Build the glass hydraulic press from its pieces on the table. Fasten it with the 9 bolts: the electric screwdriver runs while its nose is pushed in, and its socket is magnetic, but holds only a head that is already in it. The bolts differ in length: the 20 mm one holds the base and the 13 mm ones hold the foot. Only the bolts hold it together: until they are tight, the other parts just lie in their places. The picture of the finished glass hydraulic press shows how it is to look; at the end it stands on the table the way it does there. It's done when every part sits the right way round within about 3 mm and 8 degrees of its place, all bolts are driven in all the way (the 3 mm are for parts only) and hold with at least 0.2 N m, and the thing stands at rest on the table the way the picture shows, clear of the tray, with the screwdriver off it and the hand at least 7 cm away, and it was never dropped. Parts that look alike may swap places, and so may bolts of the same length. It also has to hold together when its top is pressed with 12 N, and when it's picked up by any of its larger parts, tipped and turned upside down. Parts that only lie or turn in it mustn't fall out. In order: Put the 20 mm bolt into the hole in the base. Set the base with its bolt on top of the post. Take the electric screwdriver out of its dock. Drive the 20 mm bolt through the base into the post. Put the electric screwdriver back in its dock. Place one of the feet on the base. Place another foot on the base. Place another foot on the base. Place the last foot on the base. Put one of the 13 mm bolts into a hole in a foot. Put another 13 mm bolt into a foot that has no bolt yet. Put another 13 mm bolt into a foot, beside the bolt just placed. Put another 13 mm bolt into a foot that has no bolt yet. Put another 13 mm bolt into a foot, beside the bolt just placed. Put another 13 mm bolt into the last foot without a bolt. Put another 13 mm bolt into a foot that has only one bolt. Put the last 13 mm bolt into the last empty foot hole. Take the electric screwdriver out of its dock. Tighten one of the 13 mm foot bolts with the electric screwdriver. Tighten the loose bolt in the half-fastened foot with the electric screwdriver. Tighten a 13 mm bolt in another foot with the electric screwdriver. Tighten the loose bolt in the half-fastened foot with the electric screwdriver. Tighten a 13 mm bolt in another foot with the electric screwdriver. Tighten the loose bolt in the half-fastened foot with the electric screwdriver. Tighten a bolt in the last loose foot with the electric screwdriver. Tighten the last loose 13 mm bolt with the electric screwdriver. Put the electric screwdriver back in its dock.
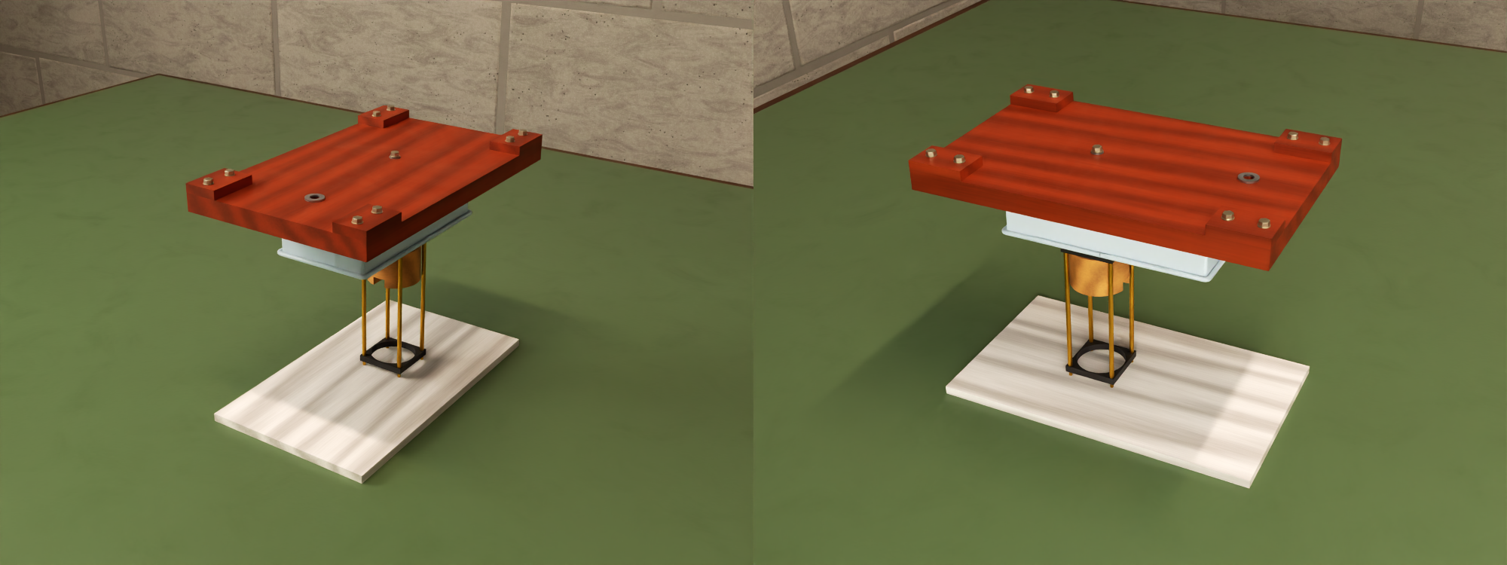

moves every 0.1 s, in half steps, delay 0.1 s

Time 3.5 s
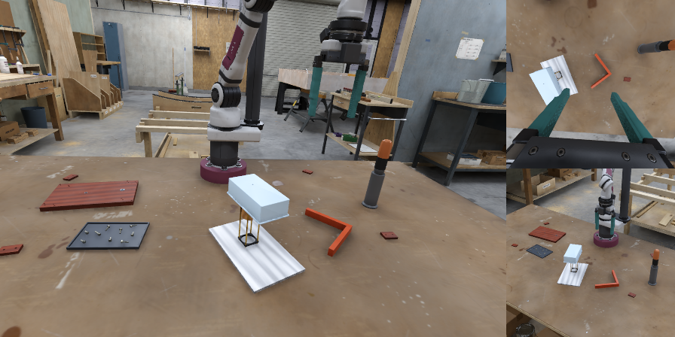C523 R544526393500600500599500514080

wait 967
R498496501
R494490500
R480484498500502500500
R463484497
R438492496500504500500
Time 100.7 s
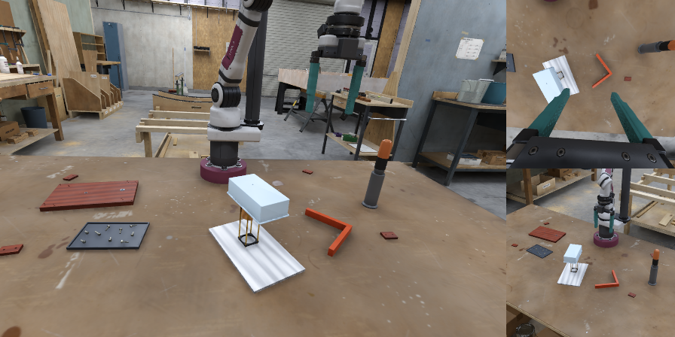C523 R541524393500600500599500513080

R415502497500506500500
R401512497501508502500
R395520499501508502500
R395526499501508502500
R396532496501508502500
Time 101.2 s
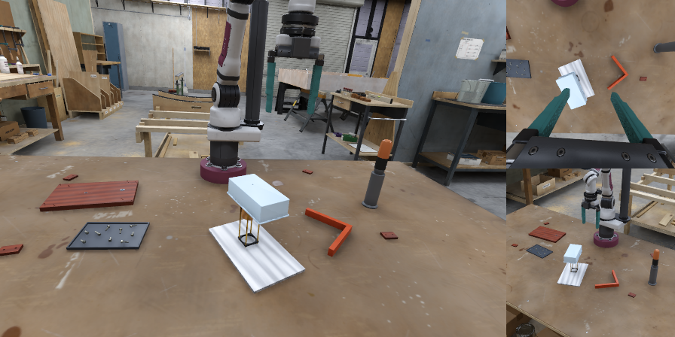C523 R518527392502600500600498507080

R397538492501508504500
R398542487499508504500
R399544485499508502500
R399544483501510502500
R402544480501510504500
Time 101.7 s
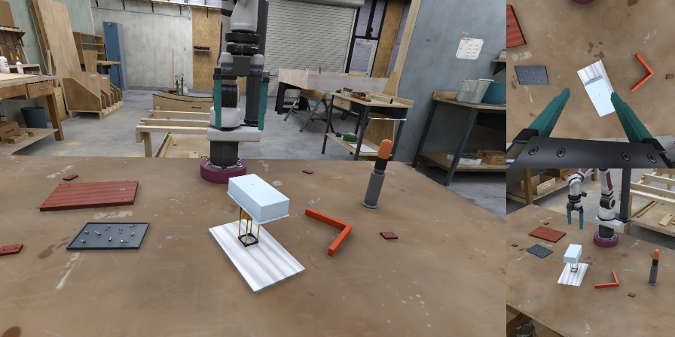C523 R491537389502600500600498500080

R405546477499508504500
R407546476499508502500
R406544474499508502500
R406544472499508502500
R407546470499508502500
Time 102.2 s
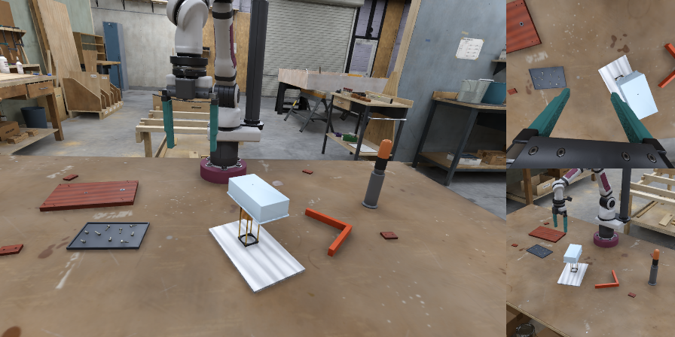C523 R467548383502600501600499492080

R407548470499508502500
R405548470499506504500
R401546471499506504500
R400546474499506502500
R403546475499506502500
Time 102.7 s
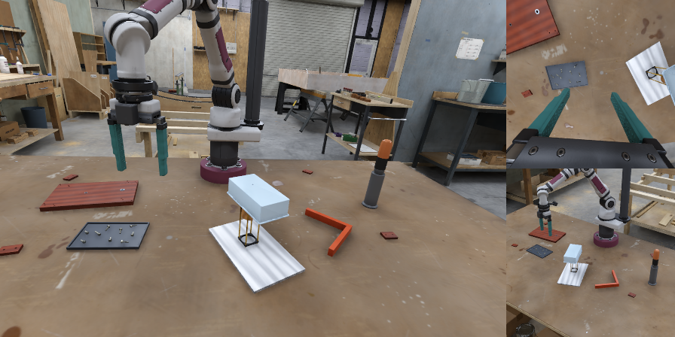C523 R442560376501600501599499486080

R409546477499506502500
R419544481
R433540485499504502500
R455530489
R475520495
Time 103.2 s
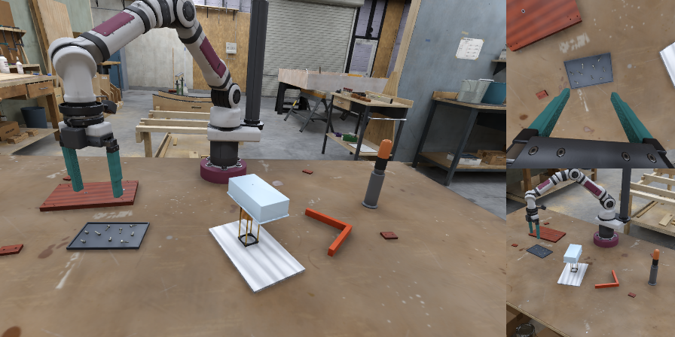C523 R422571371501600501598499482080

R489510497
hold
hold
R500500500
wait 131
R500498500
R500496500
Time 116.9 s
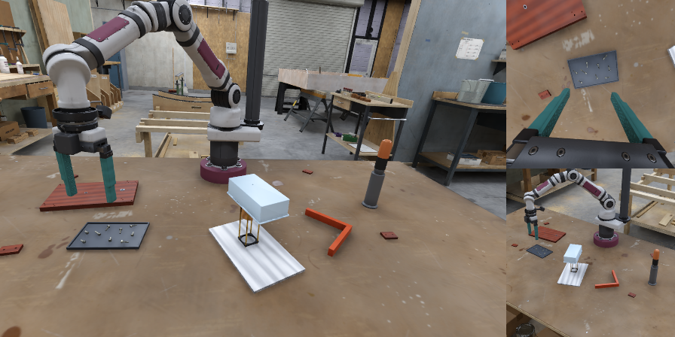C523 R420573371500600501598500481080

R501492502498504501500
R499488502498512501500
R498488501500522500460
R498496501500536500460
R499506502498548501460
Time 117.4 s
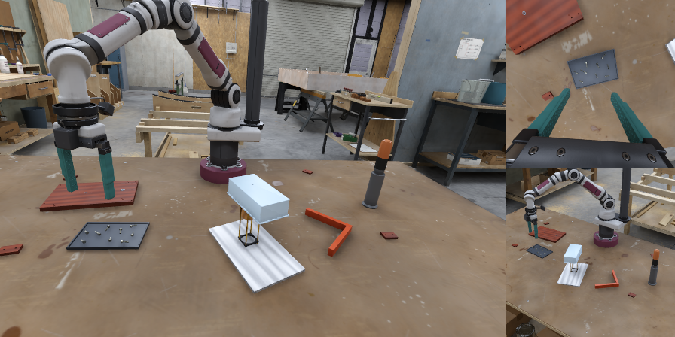C523 R420571371500600500596500473080

R499514502498554501460
R497518503498558501460
R497522503499560502466
R497522505499560502500
R497522505499560502500
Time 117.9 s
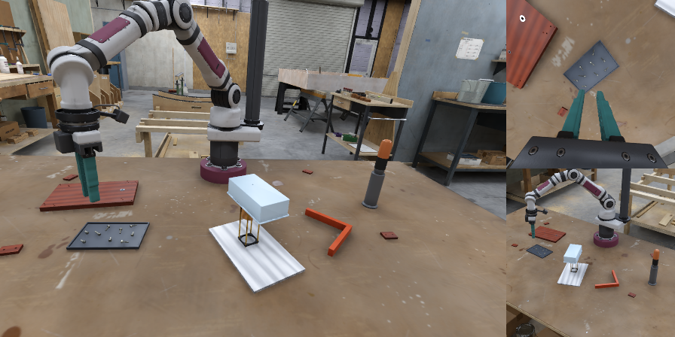C523 R419574372499600499572500431015

R497524505499560502500
R497524505499560502500
R498524507499560502500
R498526507499560502500
R499528504499560502500
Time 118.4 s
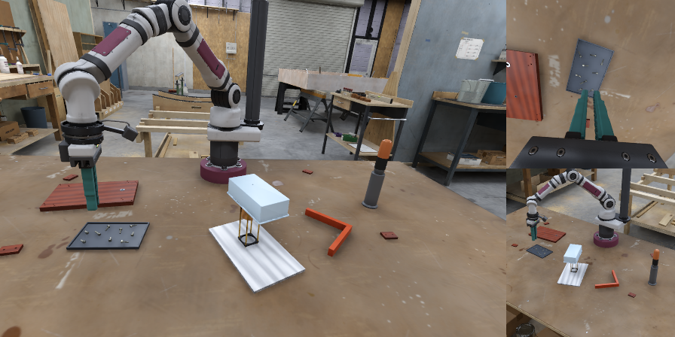C523 R419581373496600499526500403010

R499528504499562502500
R498526507501562502500
R498526507501560504500
R497528505501558504500
R497530503501556502500
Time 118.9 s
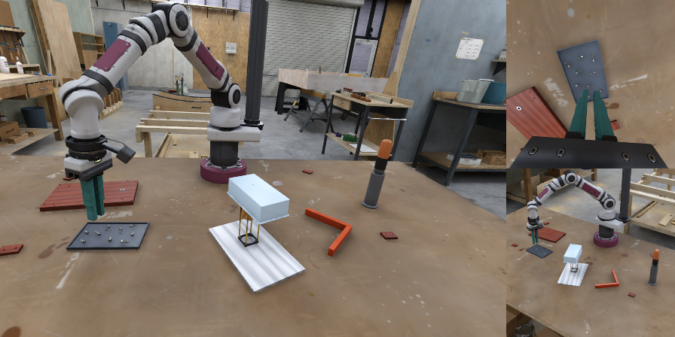C523 R418588375494600503471501404010

R497532503501550502500
R499532502499538502500
R500530500499524502500
R500520500500512500500
R500512500
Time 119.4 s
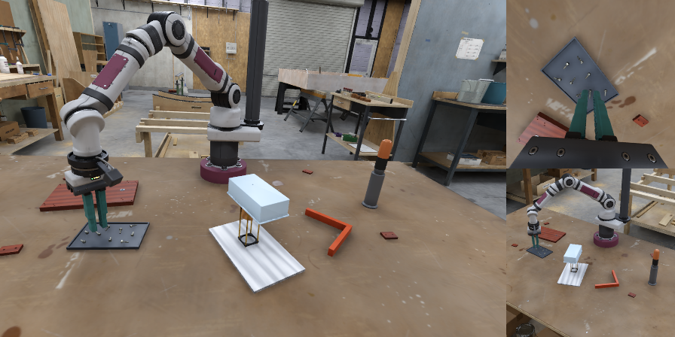C523 R418596375493600505436500423010

hold
hold
hold
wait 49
R500498500
R500494500500502500500
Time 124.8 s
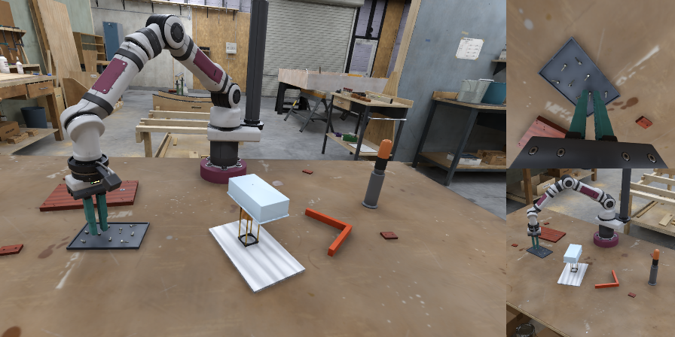C523 R418598375494600506435500424010

R500492500500506500500
R498490499500510500500
R498498499500512500500
R498508501500514500500
R500512500500510500500
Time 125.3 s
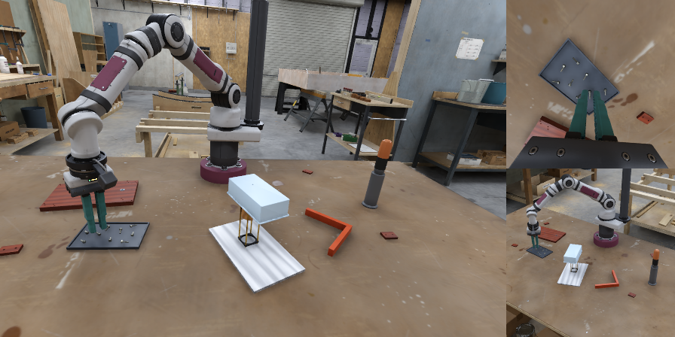C523 R417596375494600506430500429010

R500510500500506500500
R502508499
hold
R500500500
hold
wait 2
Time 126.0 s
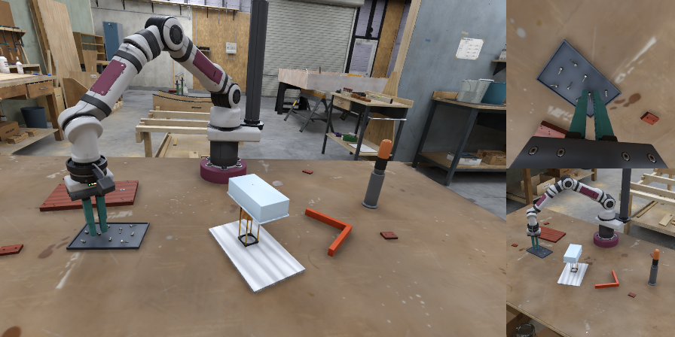C523 R417598375494600506427500432010

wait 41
R500504500
R500506500
R501508502
R501510502
R500512500
R500510500
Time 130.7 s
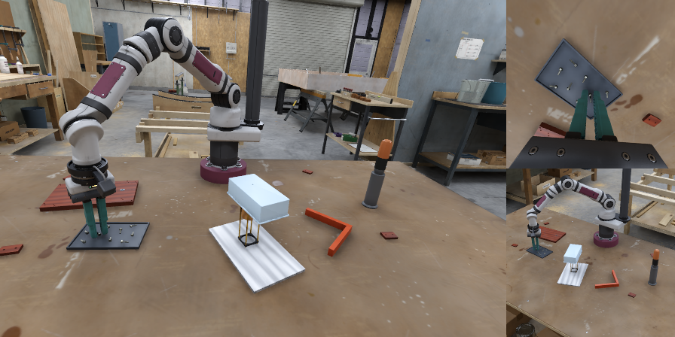C523 R418600375494600506427500432010

R501508502
R501508502
R500500500
hold
hold
hold
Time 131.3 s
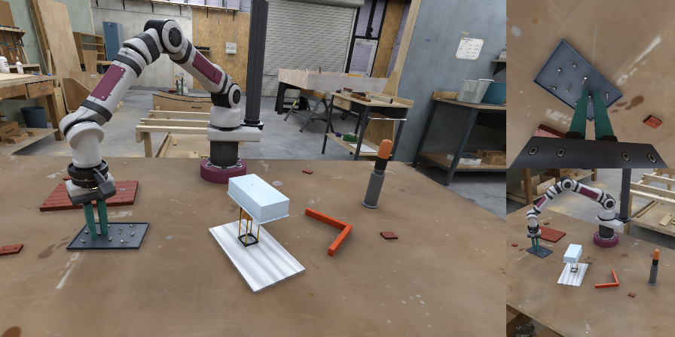C523 R417601375494600506427500432010

hold
hold
hold
hold
hold
hold
hold
hold
hold
hold
hold
hold
hold
hold
hold
hold
hold
R501500502500500500490
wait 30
R500496500
R498492501
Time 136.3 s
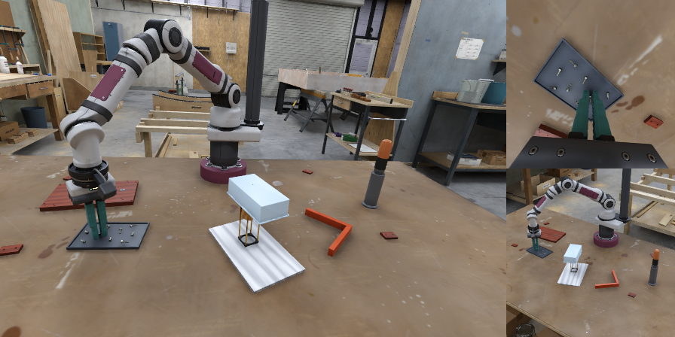C523 R418601375494600506427500432006

R497482505498504494500
R495472512495508489500
R488468522489514478500
R479470536486520469500
R474474546481524460500
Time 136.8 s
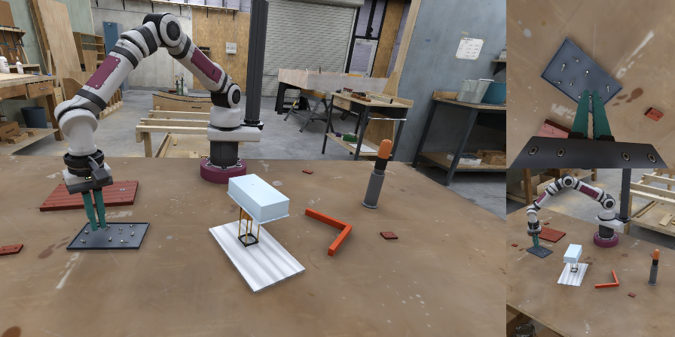C523 R416596378503600502423503436006

R471478551476526457500
R468482552472524456500
R466484552469524459500
R463486551465522460500
R461488552464520463500
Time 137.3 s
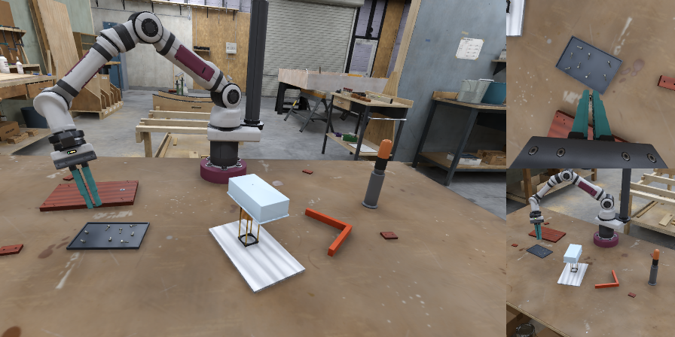C523 R408590391537590476415521451006

R460492554460518464500
R458494555457518469500
R456494555453516475500
R454494556449514478500
R453498558449514482500
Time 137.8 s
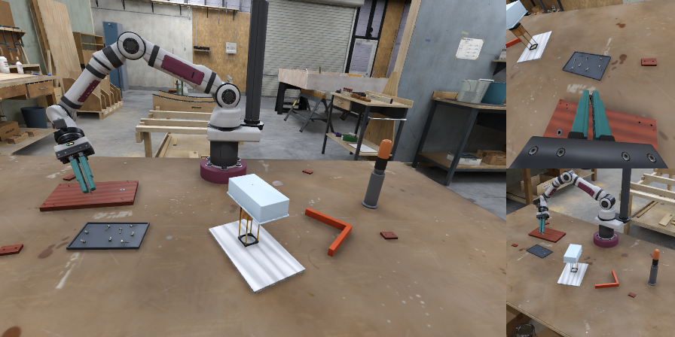C523 R397587404552559439415529455006

R454506556448512489500
R461514550454510493500
R469518541463508497500
R481516527477504499500
R493512512488502502500
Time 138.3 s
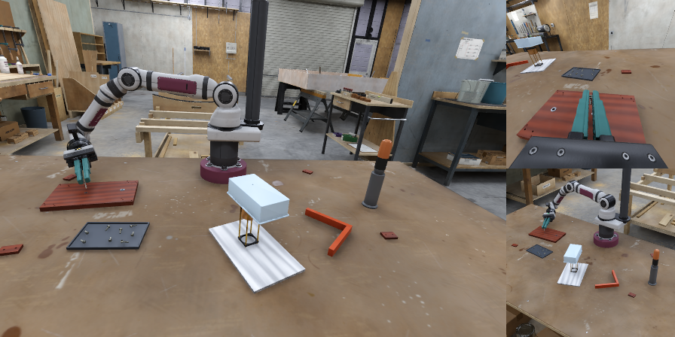C523 R386588418550522416413519454006

R499508502
hold
hold
hold
hold
hold
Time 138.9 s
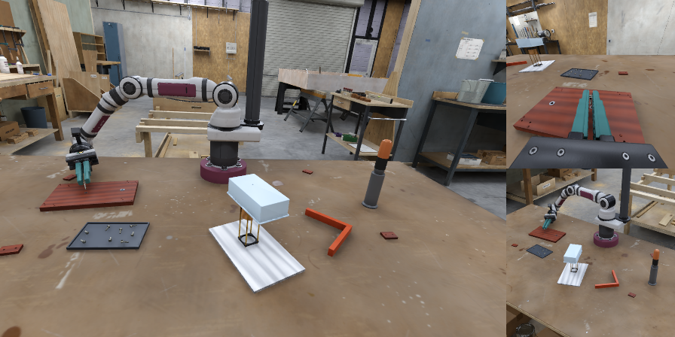C523 R385590420549518415413515454006

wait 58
R500502500
R501504498
R501504498
R499504498
hold
hold
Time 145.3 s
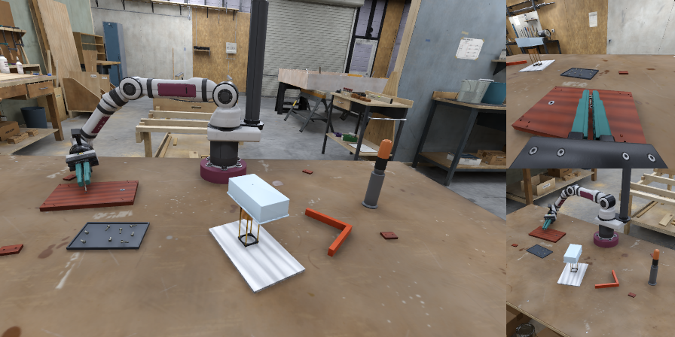C523 R385591419549518415413516454006

hold
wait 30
R500502500
hold
R500502500
R500502500
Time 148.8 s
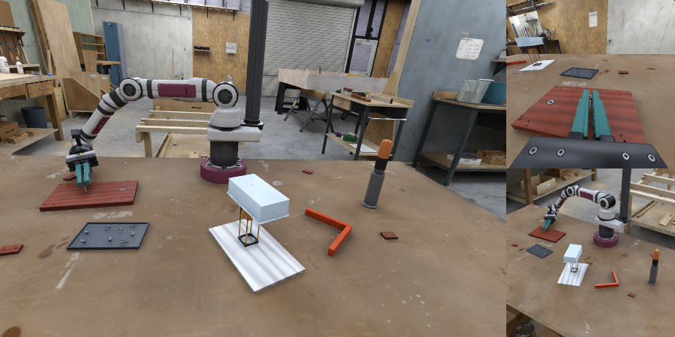C523 R385591419549518415413515454006

hold
R502502499
hold
R500502500
hold
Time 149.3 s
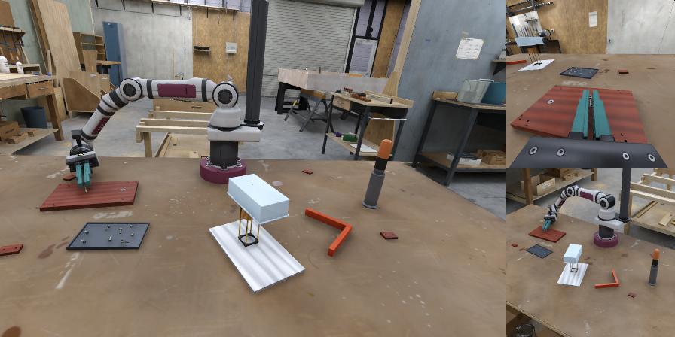C523 R385592419549518415413515454006

hold
R500502500
hold
R500502500
hold
R500502500
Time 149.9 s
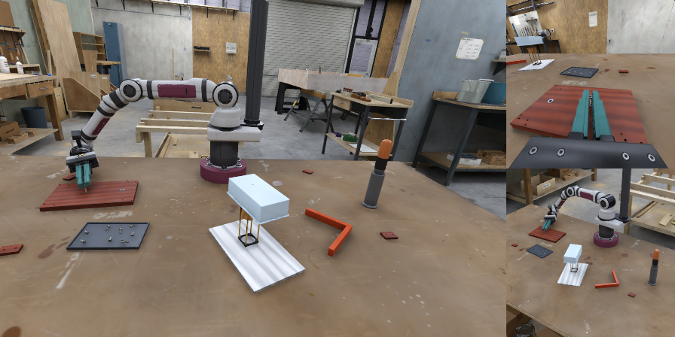C523 R385592419549518415413515454006

hold
R500502500
hold
R500502500
hold
R502504499
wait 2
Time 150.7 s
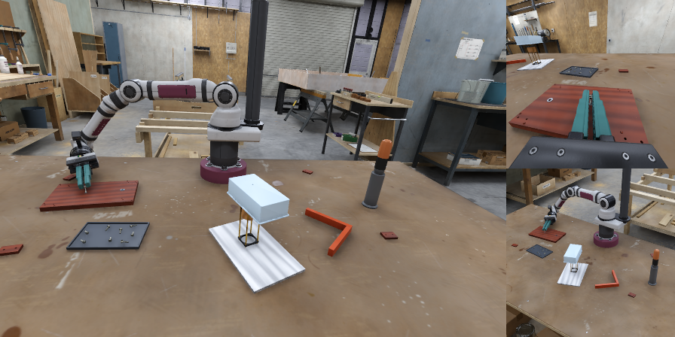C523 R385593419549518415413515454006

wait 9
R500502500
hold
R500502500
hold
R500502500
hold
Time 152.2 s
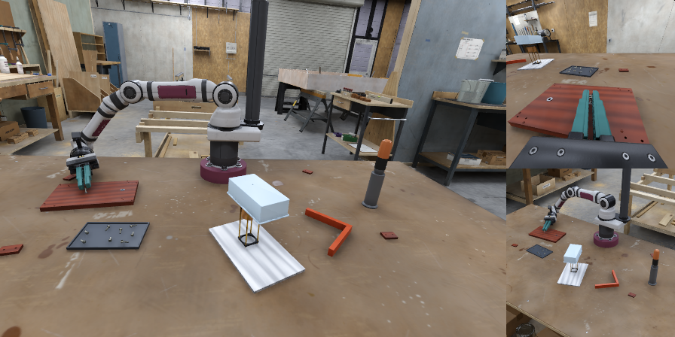C523 R385593419549518415413515454006

R500502500
hold
R500502500
hold
R500502500
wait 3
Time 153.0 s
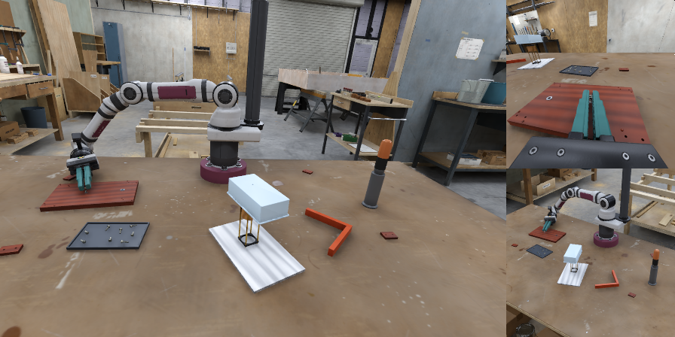C523 R385594419549518415413515454006

hold
hold
hold
hold
R500500500500500500514
R500500500500500500504
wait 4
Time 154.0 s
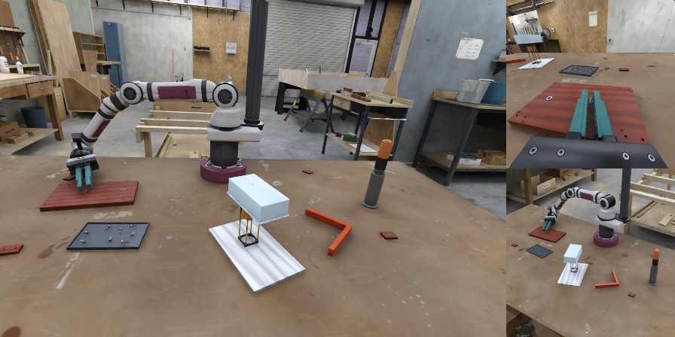C523 R385594419549518415413515454010

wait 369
R500498500
R499496498
R501490498500498500500
R504480499504494499500
R508472500510486499540
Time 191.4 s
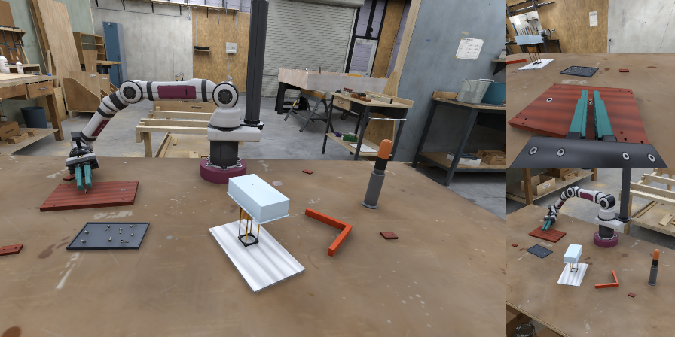C523 R385593419550518415413516453010

R516474499520474502540
R522478497525462507540
R524484497530456510540
R522492497532454515540
R520496498531452520527
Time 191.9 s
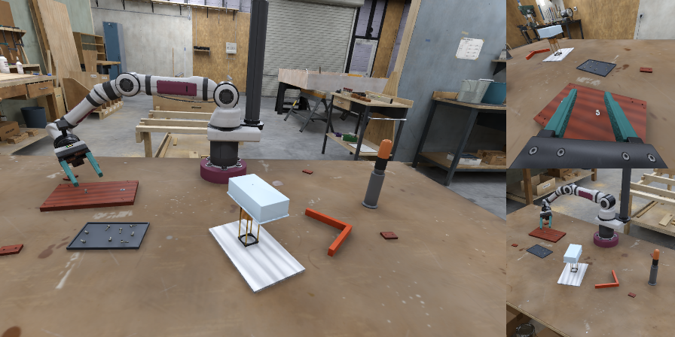C523 R390587419569537438429523434060

R516498497530452524500
R510500499528454529500
R508502498523454533500
R503502497519454536500
R501504496515454537500
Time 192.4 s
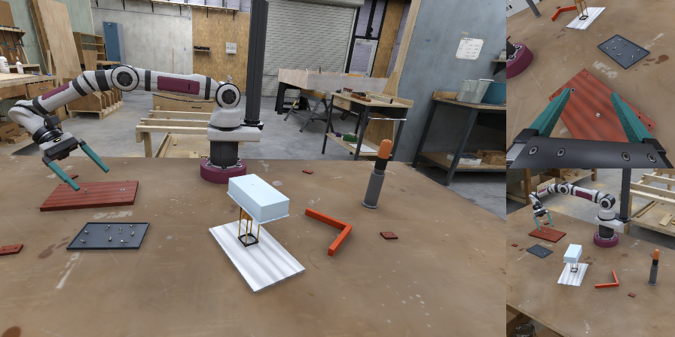C523 R393587418572567482454527415080

R497506497512454538500
R494508495508454539500
R491508492504456541500
R488508489500456542500
R486506490496454541500
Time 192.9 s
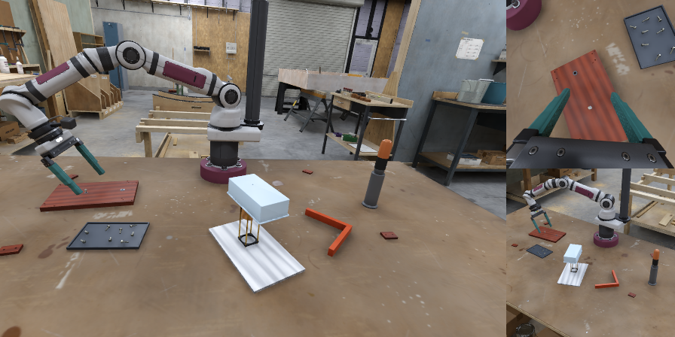C523 R392589417545588513483523404080

R486508488493452540500
R483510486490454536500
R483512486488458535500
R488512487488464529500
R492512488490472522500
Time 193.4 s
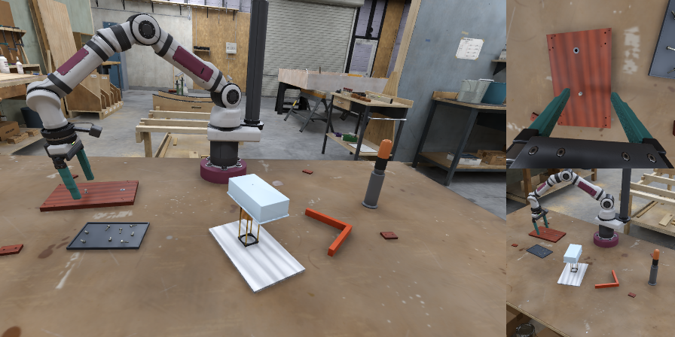C523 R388592414507599516517514402080

R495510491493482512500
R497506497
R498504499499498502500
hold
R500500500
